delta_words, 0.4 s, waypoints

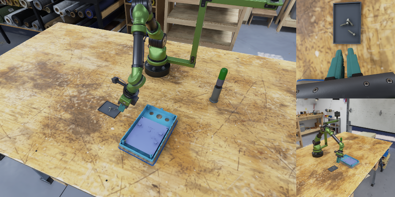R -136 658 582, -39 91 12, 36 2 93, 12. Camera 1481, -1 72 70, 100 2 0

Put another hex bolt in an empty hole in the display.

R left 6 down 5 away 40 tipaway 1 ccw 31 tipleft 12
